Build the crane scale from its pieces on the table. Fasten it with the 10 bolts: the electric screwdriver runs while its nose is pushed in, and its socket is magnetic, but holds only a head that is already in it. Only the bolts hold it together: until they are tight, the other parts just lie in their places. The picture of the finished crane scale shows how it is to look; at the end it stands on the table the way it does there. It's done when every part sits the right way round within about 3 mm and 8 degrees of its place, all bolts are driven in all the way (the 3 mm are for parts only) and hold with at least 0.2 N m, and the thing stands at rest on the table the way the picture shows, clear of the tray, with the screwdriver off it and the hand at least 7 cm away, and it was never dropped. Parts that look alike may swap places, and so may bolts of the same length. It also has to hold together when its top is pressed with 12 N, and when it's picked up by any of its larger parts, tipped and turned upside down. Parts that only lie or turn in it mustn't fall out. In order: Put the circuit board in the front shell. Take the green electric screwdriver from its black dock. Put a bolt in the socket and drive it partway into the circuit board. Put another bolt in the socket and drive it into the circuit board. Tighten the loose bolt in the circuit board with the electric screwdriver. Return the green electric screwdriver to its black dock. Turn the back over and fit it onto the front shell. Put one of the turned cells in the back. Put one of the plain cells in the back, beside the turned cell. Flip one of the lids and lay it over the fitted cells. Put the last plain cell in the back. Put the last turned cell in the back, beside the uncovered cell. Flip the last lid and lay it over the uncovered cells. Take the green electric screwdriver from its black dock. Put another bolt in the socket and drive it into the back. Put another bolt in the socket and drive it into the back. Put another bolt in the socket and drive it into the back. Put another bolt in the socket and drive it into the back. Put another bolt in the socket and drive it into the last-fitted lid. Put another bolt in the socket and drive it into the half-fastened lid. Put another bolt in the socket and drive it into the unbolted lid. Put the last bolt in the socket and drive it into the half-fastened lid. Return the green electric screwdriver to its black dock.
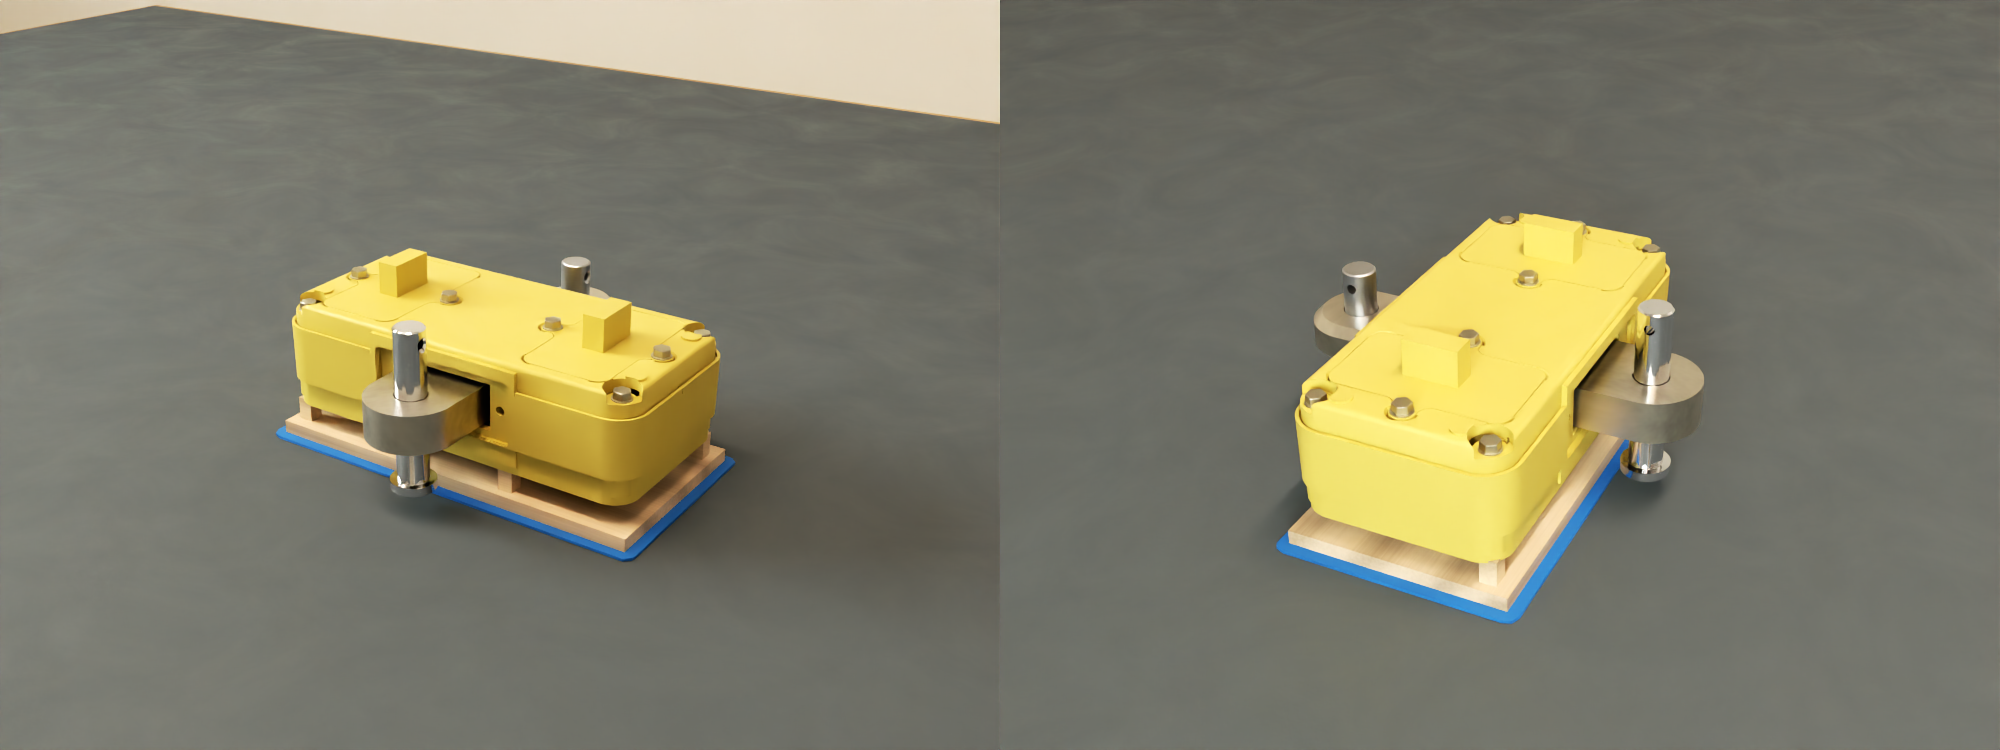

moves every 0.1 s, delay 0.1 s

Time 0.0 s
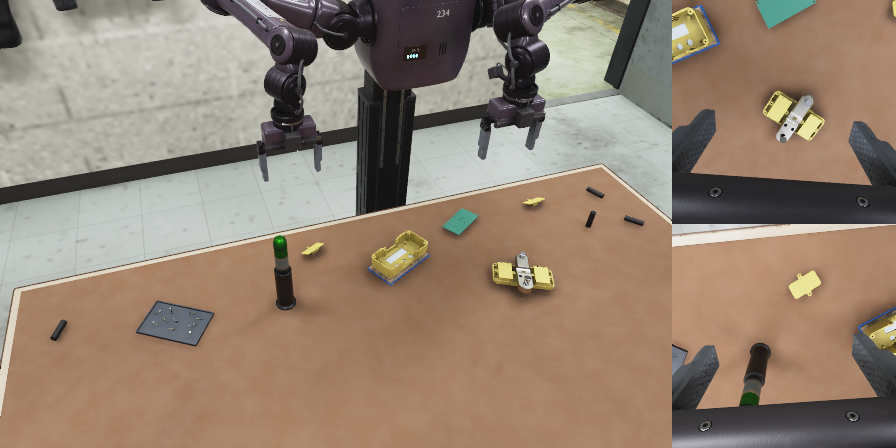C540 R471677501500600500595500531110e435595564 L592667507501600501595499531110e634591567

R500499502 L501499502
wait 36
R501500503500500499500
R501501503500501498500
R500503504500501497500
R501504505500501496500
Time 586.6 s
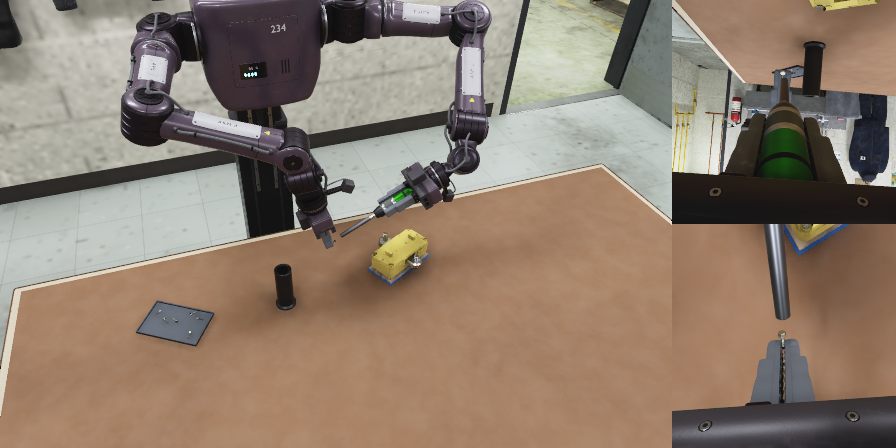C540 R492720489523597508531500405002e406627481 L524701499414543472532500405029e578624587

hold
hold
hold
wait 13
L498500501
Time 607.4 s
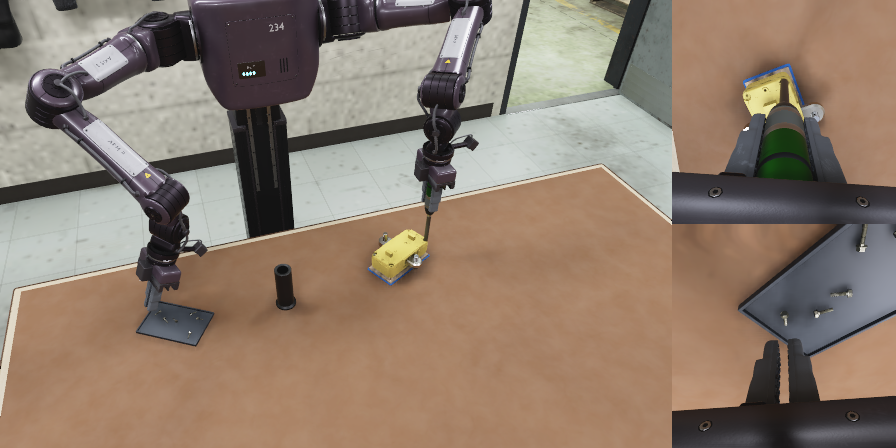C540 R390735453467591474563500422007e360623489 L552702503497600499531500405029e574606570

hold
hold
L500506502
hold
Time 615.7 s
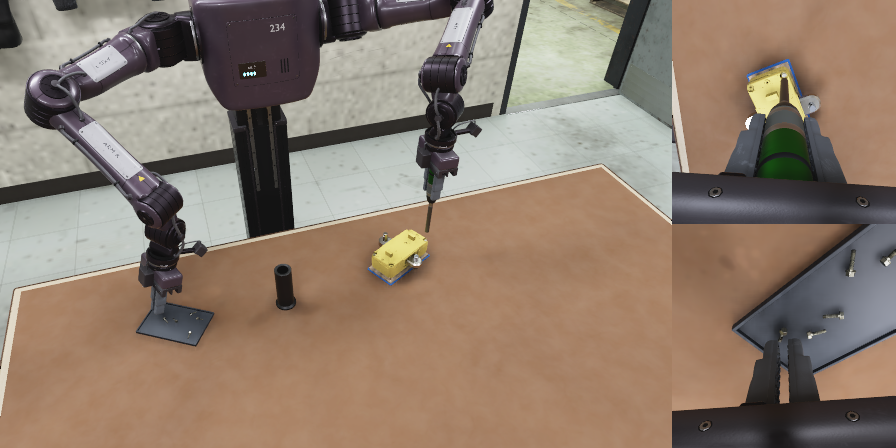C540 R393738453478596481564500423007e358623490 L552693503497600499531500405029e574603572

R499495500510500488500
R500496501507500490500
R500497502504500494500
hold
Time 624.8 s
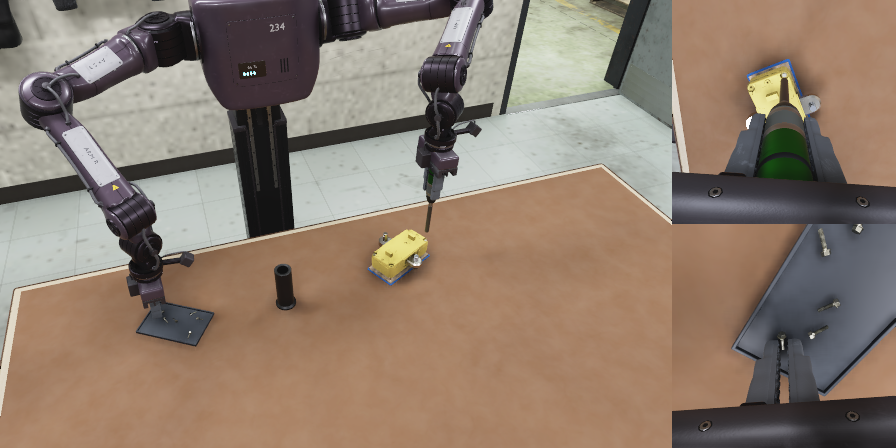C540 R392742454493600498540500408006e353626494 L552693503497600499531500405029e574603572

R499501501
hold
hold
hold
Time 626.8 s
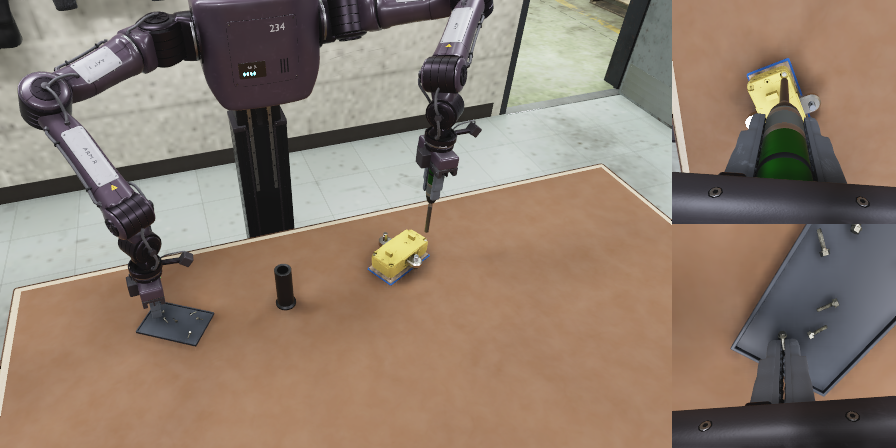C540 R392742454494600498540500408002e352626494 L552693503496600498531500405029e574603573

R510477506 L489499500495500514500
R522480510501501498500 L487498500494500517500
R536485515501501497500e511495491 L487498500494500517500
R545491518502501496500 L487498499495500517500e503510513
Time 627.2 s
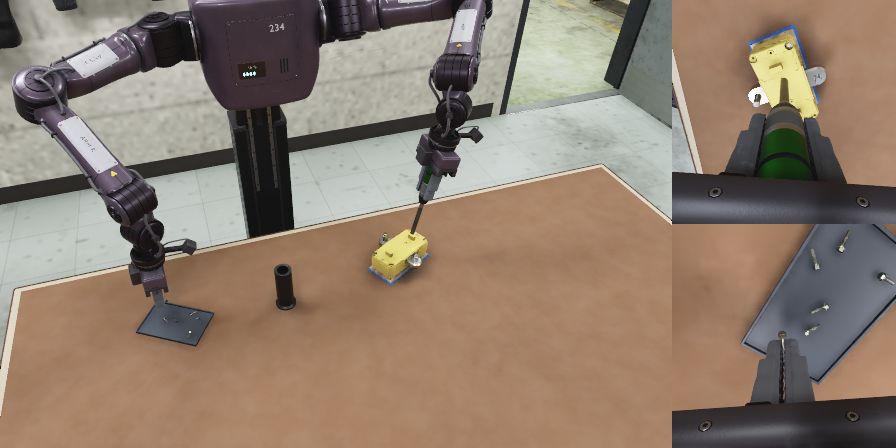C540 R397733456496600498539500408002e351623495 L547693502476597492531500405029e576607579

R548493519502501496500 L487498499495501517500
R549494521502502495500 L487498498494500517500
R549493523501502495500 L486502500494500517500
R548492522501501495500 L486501499494500517500
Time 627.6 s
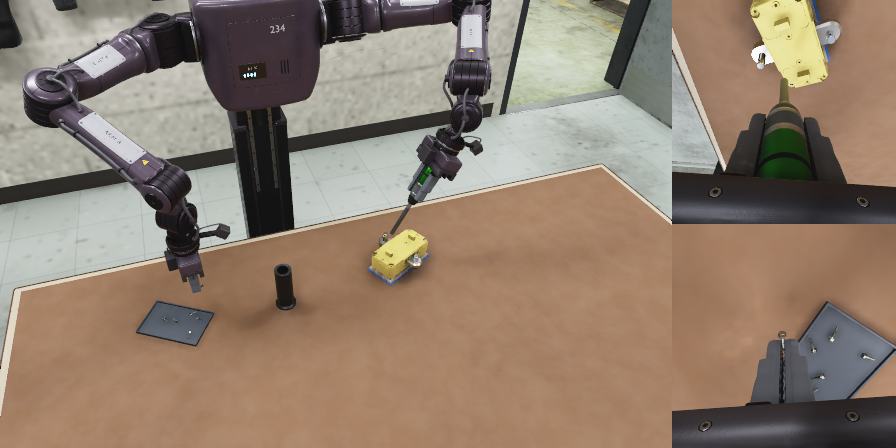C540 R418730464501600501537500407002e359623490 L542693501452586485531500405029e578612586

R548493521502501495500 L486502499494500517500
R548494519502501495500 L487504499495500517500
R547495518502501495500 L487505500495500517500
R547495518502501495500 L487505500494499516500
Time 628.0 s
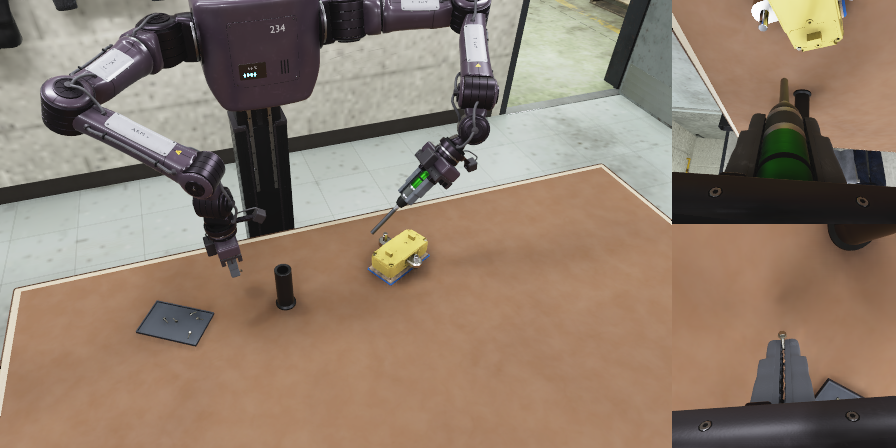C540 R440727473508600503535500406002e369625485 L536695500431569478531500405029e578617589

R548493518501501495500 L487505500494499515500
R550493518501501495500 L487504500496500514500
R551493517502501495500 L487504499497500511500
R551494514502502495500 L488505498498500507500
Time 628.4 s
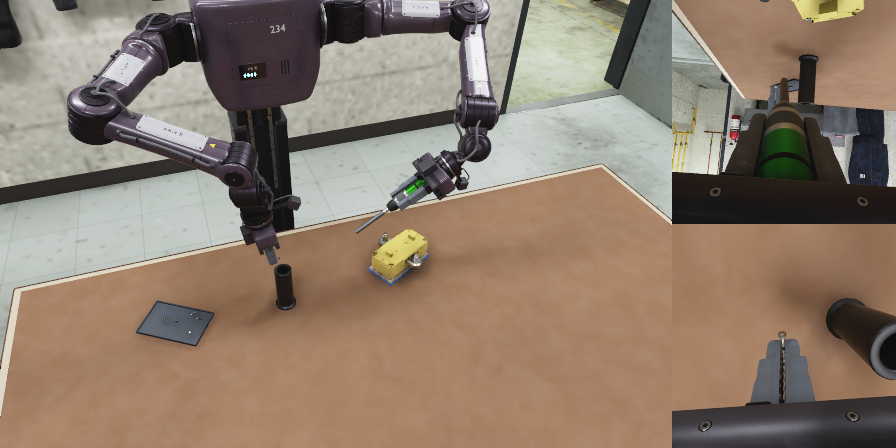C540 R462725481515599505534500406002e383627482 L530697500417550473531500405029e578622589

R550495512502502495500 L488505498498500503500e500502491
R545494511501501496500 L488504498499500501500
R538493510501500496500 L489503498
R527493509 L492502499
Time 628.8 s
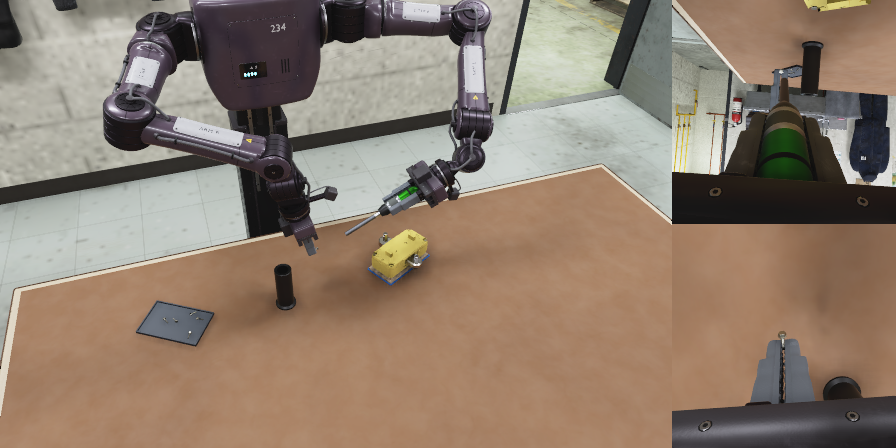C540 R484722486522597507532500405002e399630481 L526700499414543472531500405029e578623587

R517493506
R508495504
hold
hold
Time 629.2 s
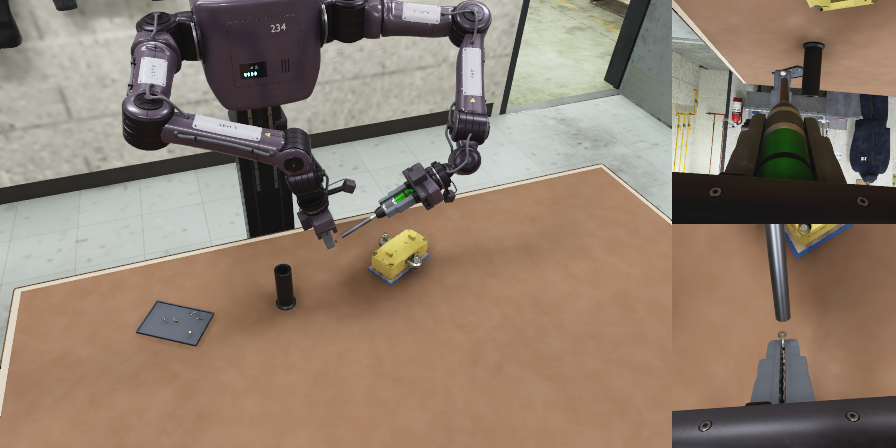C540 R493720489523597508532500405002e406630481 L524701498414543472531500405029e578624586

hold
hold
hold
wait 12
L498500501
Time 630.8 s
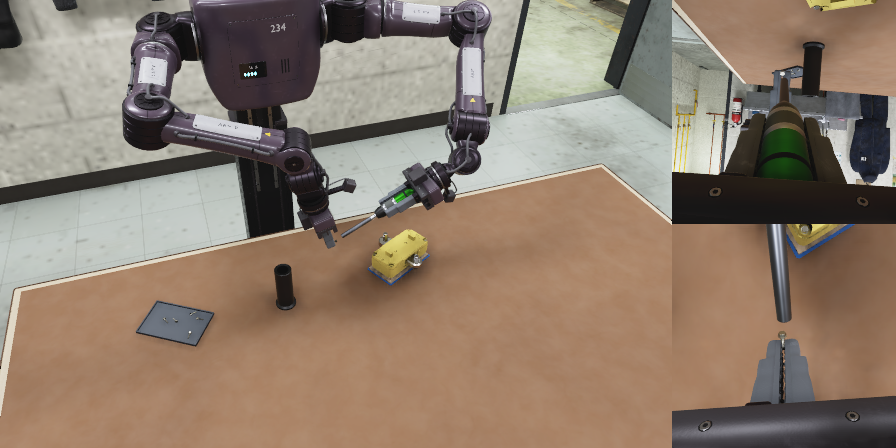C540 R493720489524597508532500405002e406630481 L524701498414543472531500405029e578624586

L495503501
L493505501
L493506501
R499498500 L495504502
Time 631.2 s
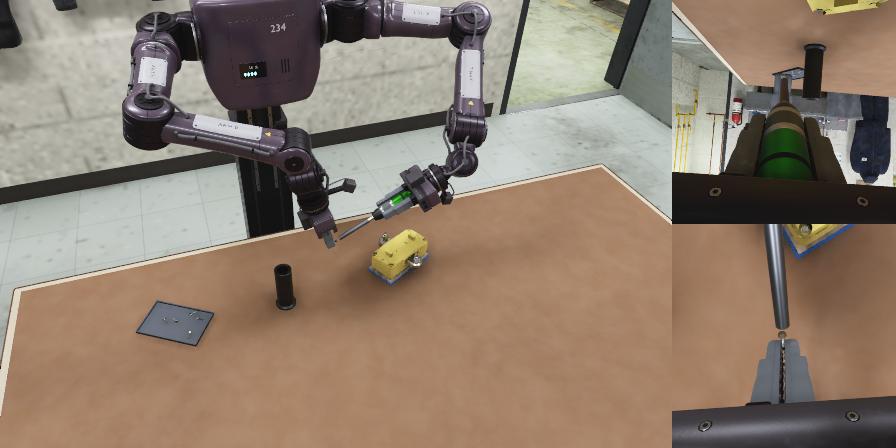C540 R493720489524597508532500405002e406630481 L522703498414543472531500405029e578624585

hold
R499499501
hold
hold
hold
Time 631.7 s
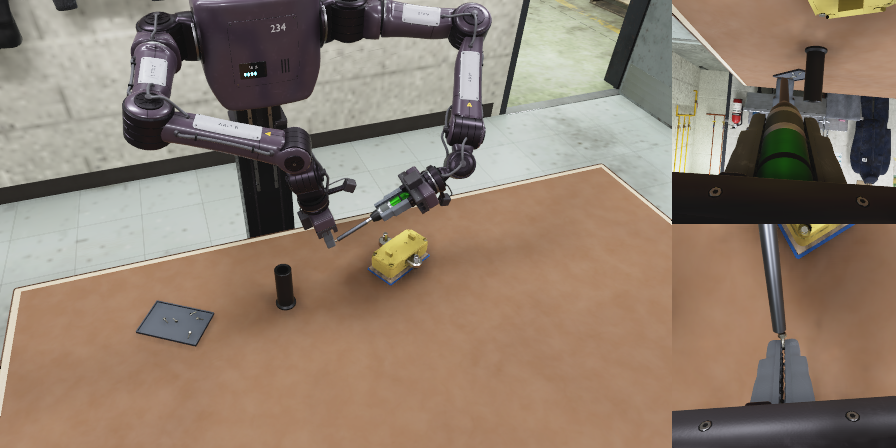C540 R493720489524597508532500405002e406630481 L522704498414543472531500405029e578625585

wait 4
L499498500
L498498499
L496499499
L495500500
L494501500
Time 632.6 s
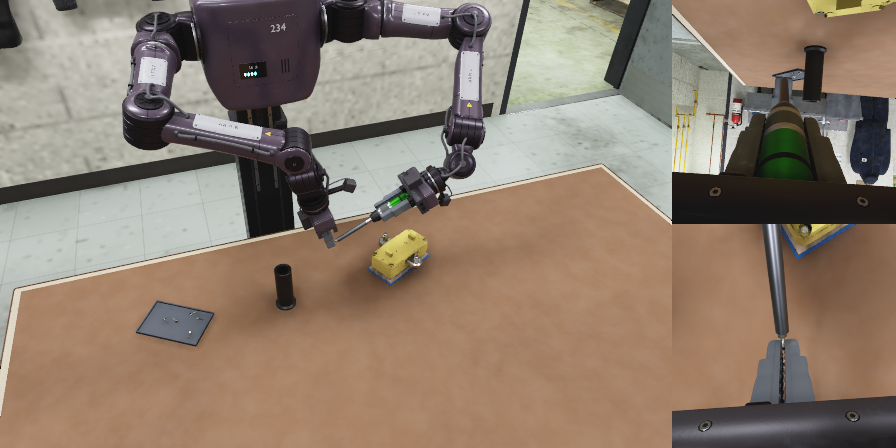C540 R493720489524597508532500405002e406630481 L521704498414543472531500405029e578625584

L494501500
L493501500
L493501499
hold
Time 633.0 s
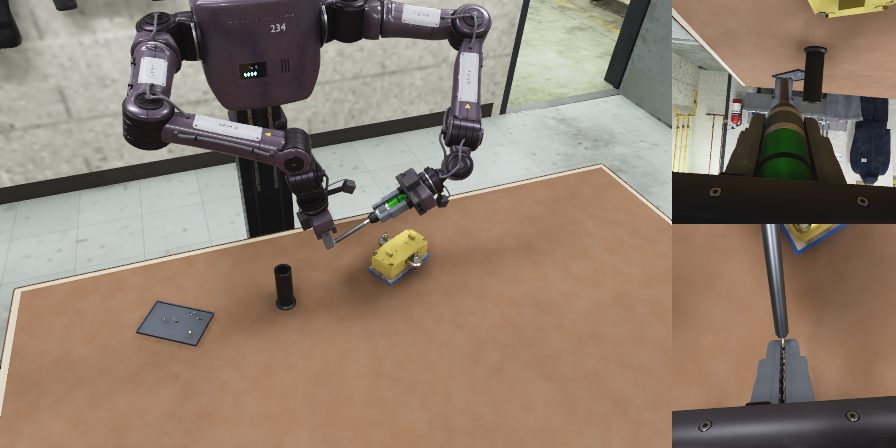C540 R492720488523597508532500405002e406630481 L520704498414543472531500405029e578625584

R502497502500500498500 L495500500
hold
hold
hold
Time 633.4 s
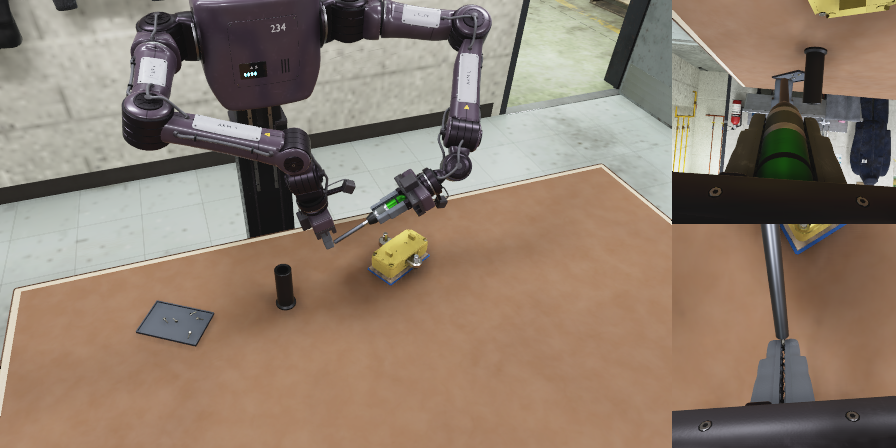C540 R492720488523597508531500405001e405630481 L519705497415544472531500405029e578625583

hold
R502497502
hold
hold
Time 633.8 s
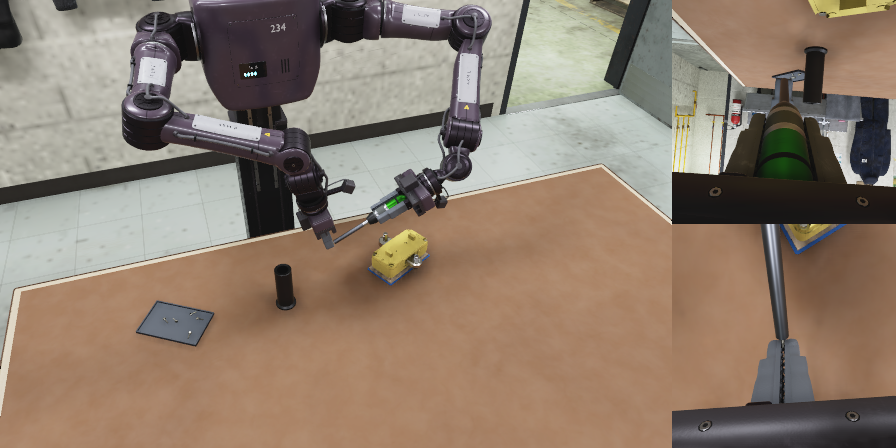C540 R492720488523597508531500405001e405630481 L519705497414543472531500405029e578625583

hold
hold
R502498502500500499514 L497499501
R502498502500500499507 L500498501
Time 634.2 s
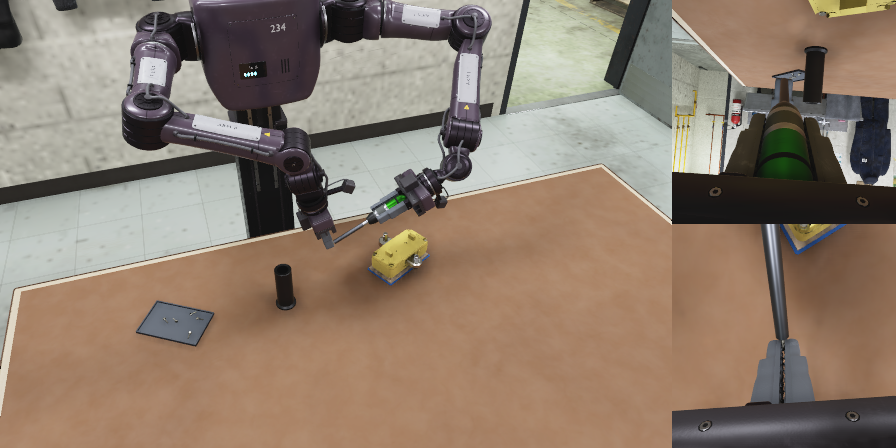C540 R492720488523597508531500405002e405630481 L519705497414543472531500405029e578625583

L501497502
L501497502
hold
L500498501
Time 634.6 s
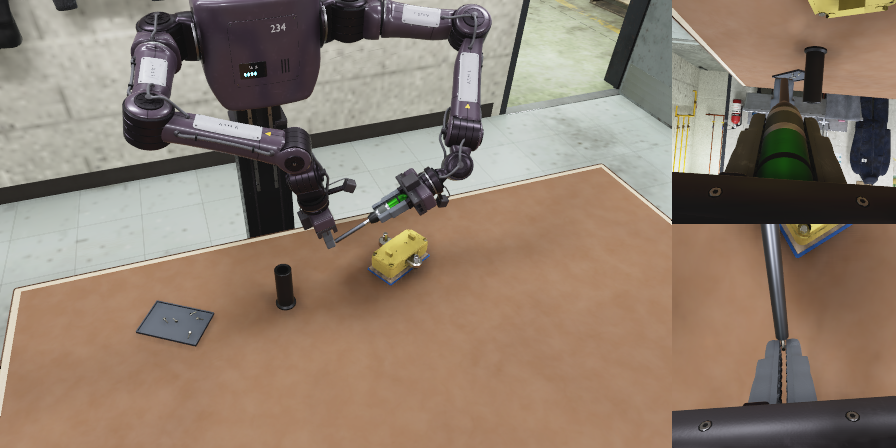C540 R493720489523597508531500405008e406630481 L520704498414543472531500405029e578625584

hold
hold
hold
hold
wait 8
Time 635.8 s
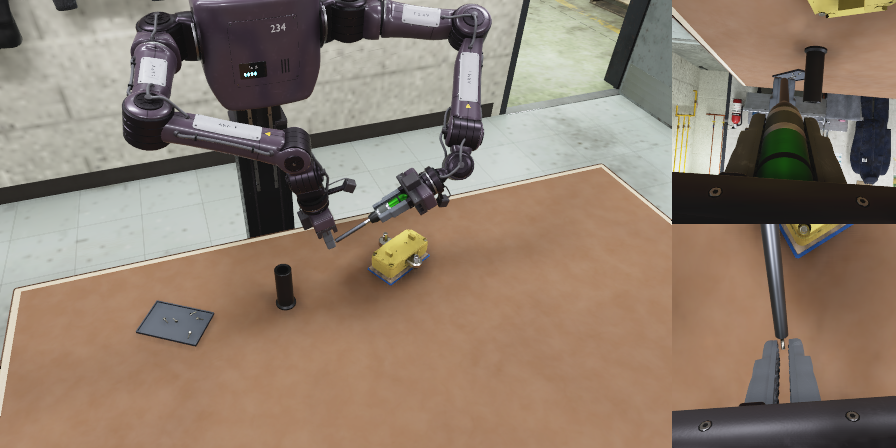C540 R493720489524597508531500405007e406630481 L521704498414543472531500405029e578625584

hold
L501497501
L506493503
L510490502501500498500
L511488499503500492500
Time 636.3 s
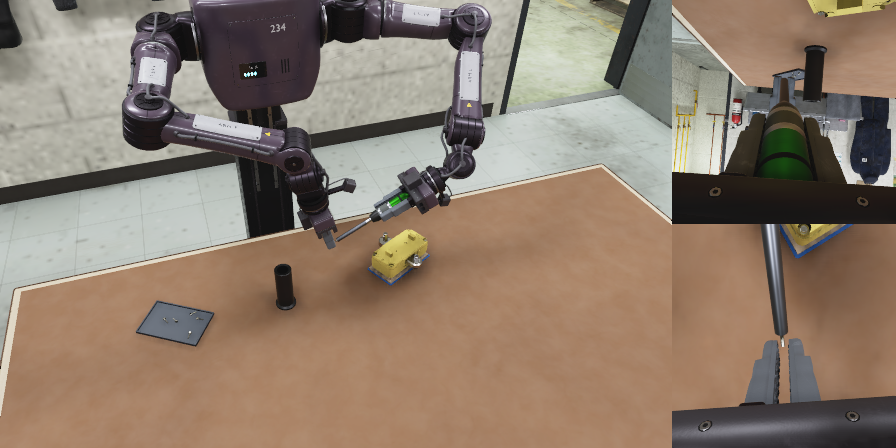C540 R493720489524597508531500405007e406630481 L522703498414543472531500405029e578625585

R496499500501504500500 L508486492505500484500
R488499499503513500500 L503484485508500476500
R480500498506523500500 L500483481510500470500e495473468
R474500496508530500500 L500484480510501468500
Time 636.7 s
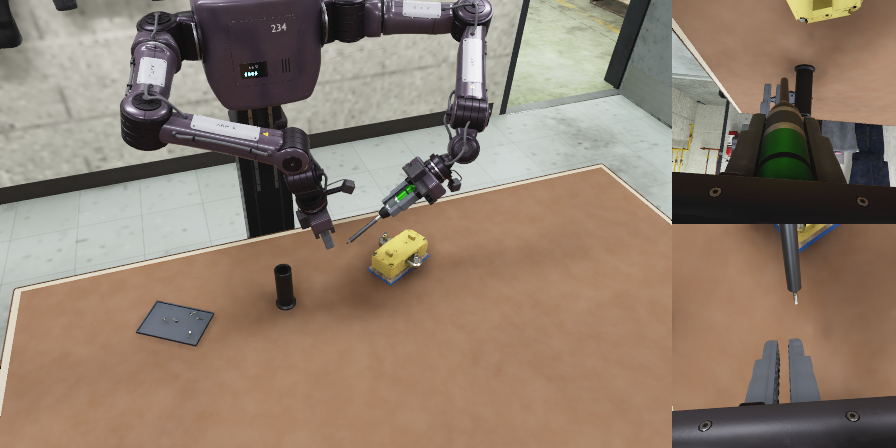C540 R491720489524597508523502403007e403631481 L526698495427563476531501405029e578619583

R471500495509534500500 L502487480510501468500
R471500496509536500500 L503491481510500468500e476467443
R471501496509536500500 L504494481509500469500
R470501495509536500500 L504498483509500472500
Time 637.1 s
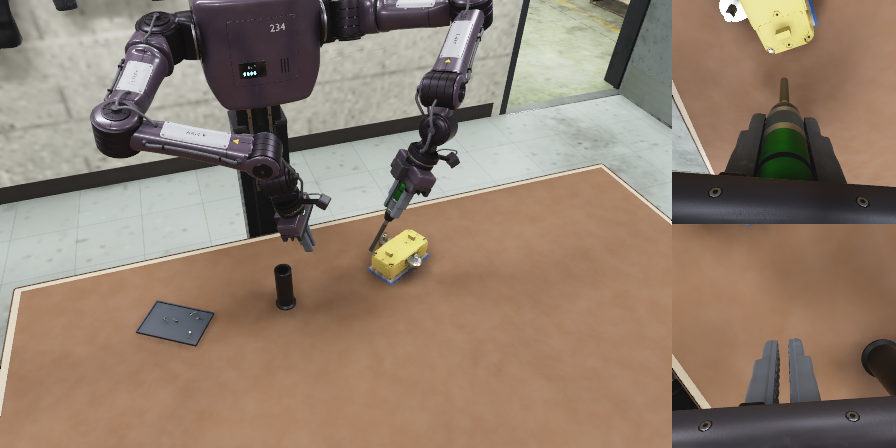C540 R480720486528596507473515405007e388635482 L528693486465593489531500405029e572605563

R470500494509536500500 L502502487507499478500
R471501493510536500500 L500507493504500488500
R472501493510535500500e473502509 L500509499501500496500
R474501491510535500500 L501506502e496502495
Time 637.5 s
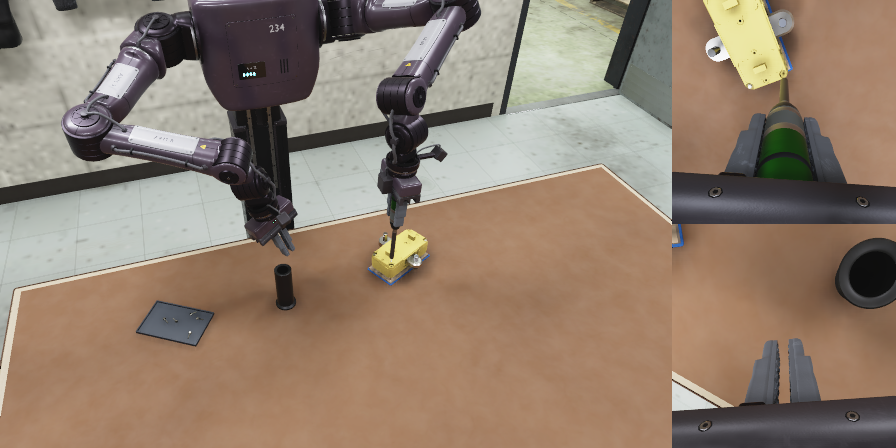C540 R467721483531595505428527436007e373639486 L529694480496600499531500405029e560599545

R474502489511535500500
R474503487511536499500
R473505484511536499500
R473505483511535499500
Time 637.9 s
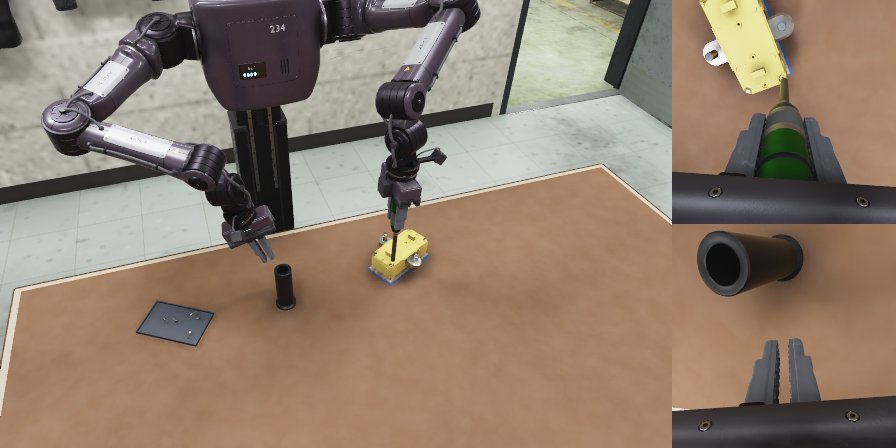C540 R455722478534594502407534488007e361639491 L530696480496600499531500405029e559599545

R474505481512535499500
R475504481512535498500
R476504482512535498500
R476505482512534498500 L500498501500500499500
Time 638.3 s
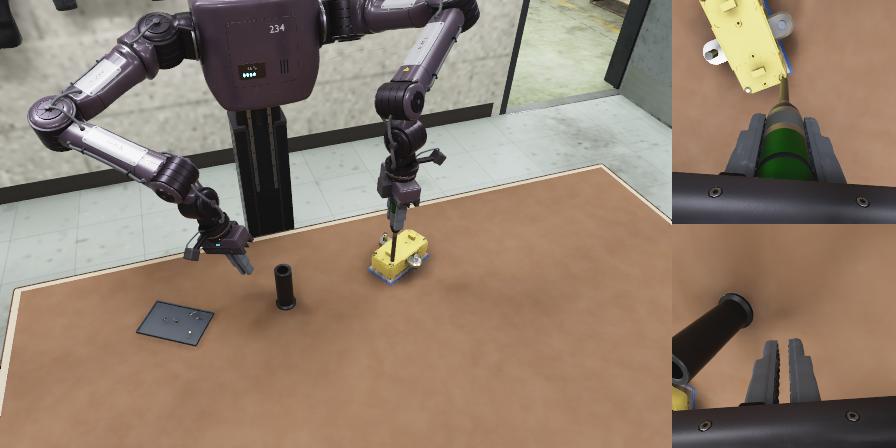C540 R444724469536593501416533543007e352640497 L529696480497600499531500405029e559599545

R477506481512534498500
R476506480513535498500
R476506480513535497500e494499505
R476507480513534497500 L500499502
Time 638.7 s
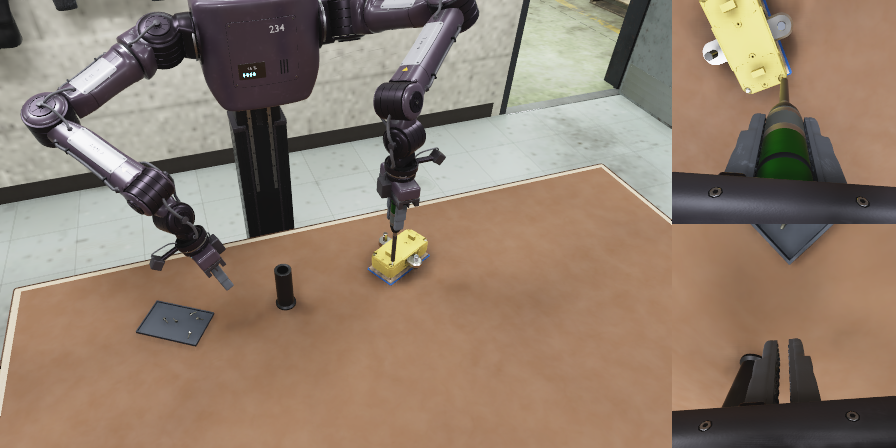C540 R433727460539592499452522585007e347640502 L529696480497600499531500405029e559599544

R477507482513533497500
R478507483512530497500
R482508487509524498503
R490511493504513499503
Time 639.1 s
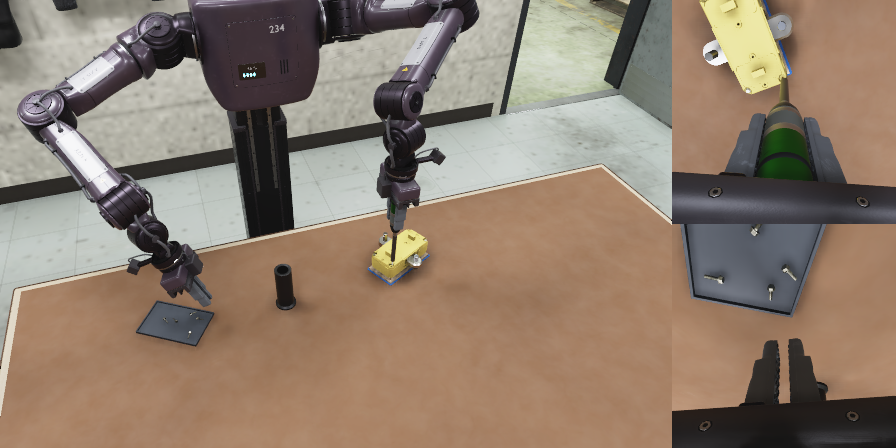C540 R423731452542591497500504600007e345641504 L529696480497600499531500405029e559599544

R497511499501504500503
R500505501500500500503
R500501501500500500503
R500500502500500500497
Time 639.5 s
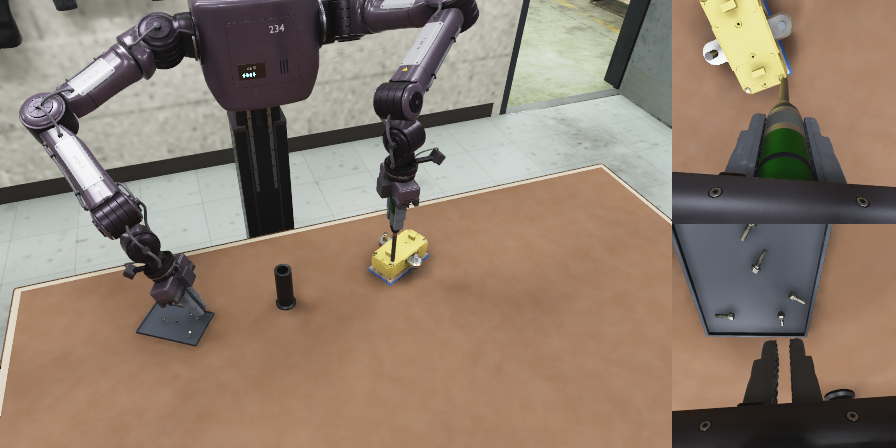C540 R420735450542590496512499599010e345642505 L529696480497600499531500405029e559599544

R500499502
hold
hold
hold
hold
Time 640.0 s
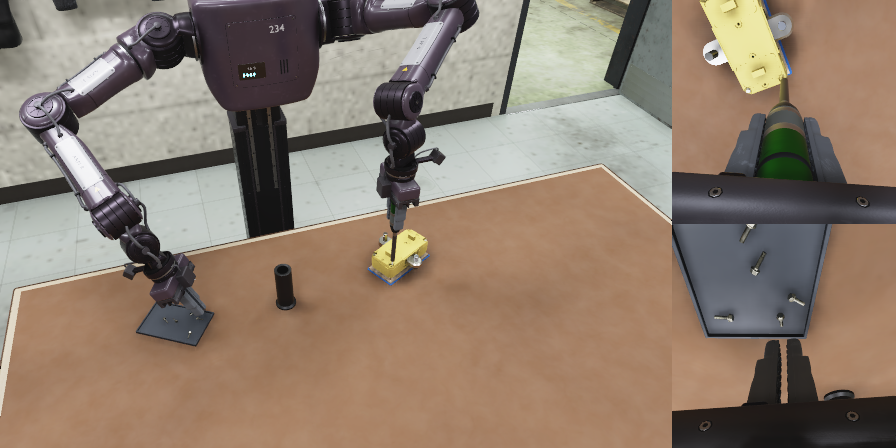C540 R420735450542590496512499599005e345642505 L529696480497600499531500405029e559599544

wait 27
L500499501
L499502502
L499505503
L499503502
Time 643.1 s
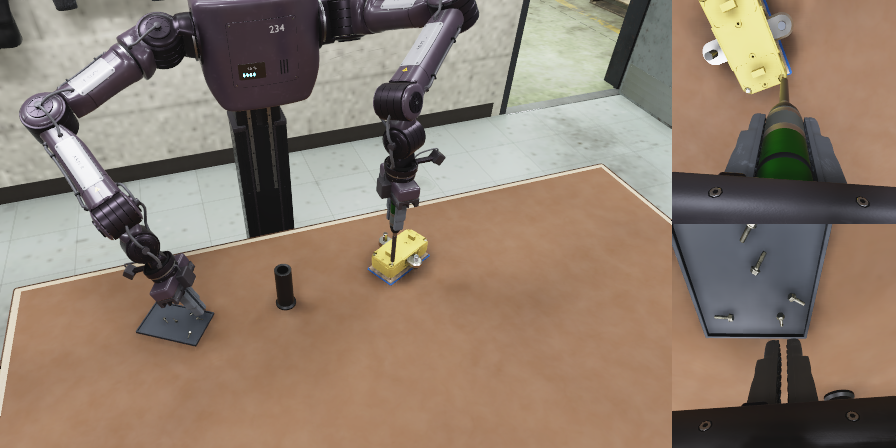C540 R420735450542590496512499599005e345642505 L529696480497600499531500405029e559599544

hold
hold
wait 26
L500500502
L500502502
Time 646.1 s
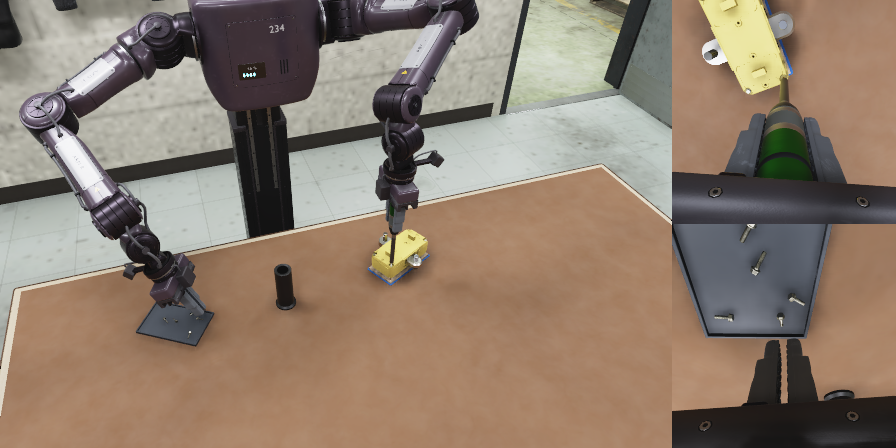C540 R420735450542590496512499599005e345642505 L529698480497600499531500405029e559600544

L500504502
L500504502
L500504502
L500504502
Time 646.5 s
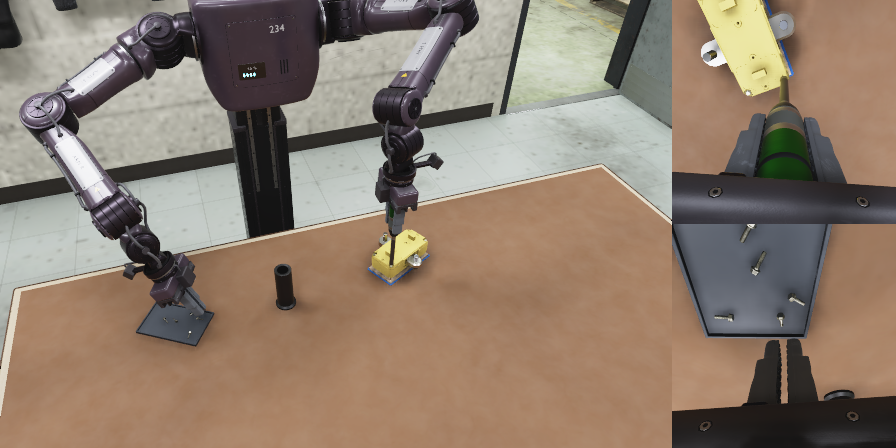C540 R420735450542590496512499599005e345642505 L529699480498600499531500405029e559600544

L500504502
L500506502
L500505501
L500505501
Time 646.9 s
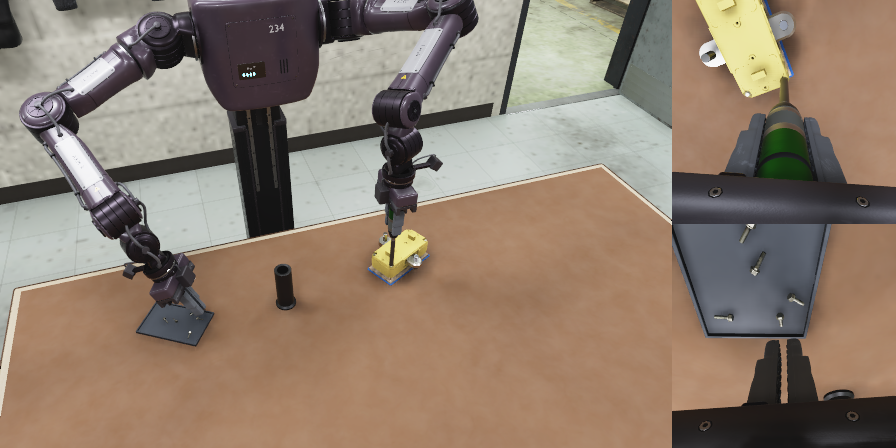C540 R420735450542590496512499599005e345642505 L529701480498600499531499405029e559601543

L500504501500500501500
L500504502
hold
hold
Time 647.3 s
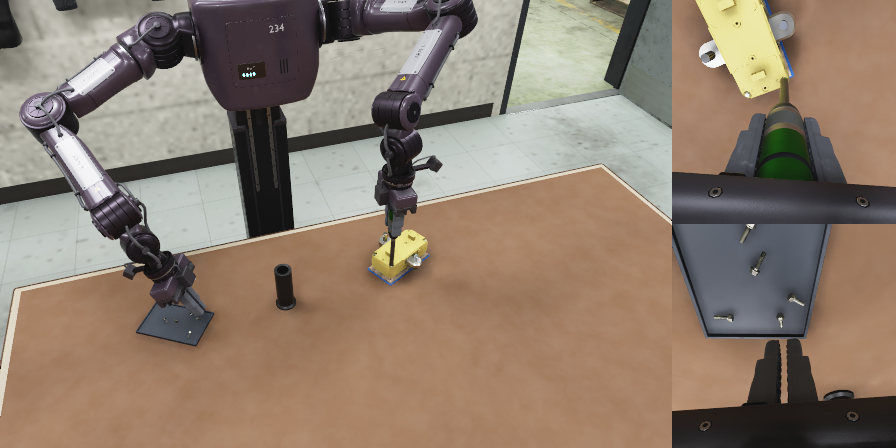C540 R420735450542590496512499599005e345642505 L528701480498600499531500405029e558601543

hold
hold
hold
hold
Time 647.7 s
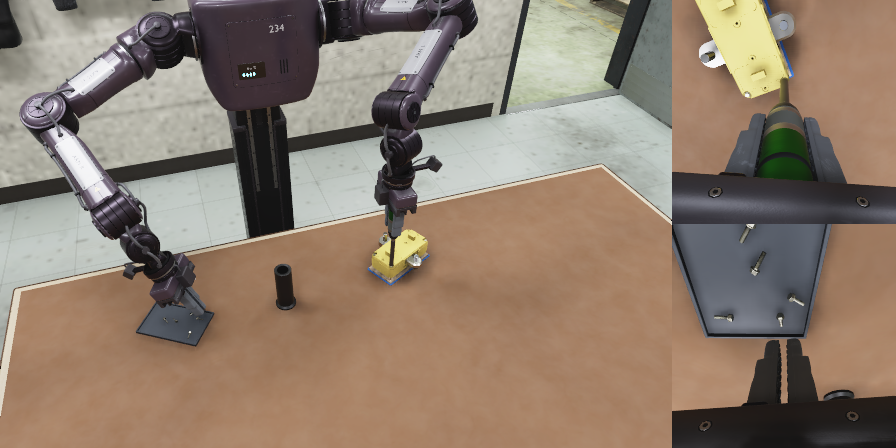C540 R420735450542590496512499599005e345642505 L528701480498600499531500405029e559601543

L500504502
hold
hold
hold
